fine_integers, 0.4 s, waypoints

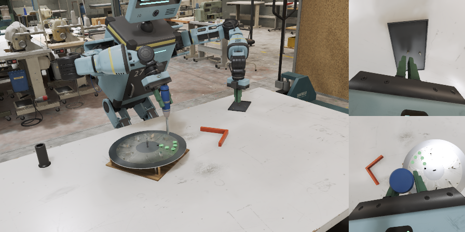R 579 -276 204, 50 0 -87, 0 -100 0, 34. L 523 278 43, 0 0 -100, 100 9 1, 7. Base. Camera 1489 -1026 645, -69 60 -39, 67 74 -6
57868,-27590,20360,-30323,45,-8156,3392,52278,27829,4289,21151,23210,89,687,0,0,0

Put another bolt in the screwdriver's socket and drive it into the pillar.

57855,-27540,20542,-30303,-64,-8150,0,52236,27948,2658,21174,23189,103,844,60,-40,-5
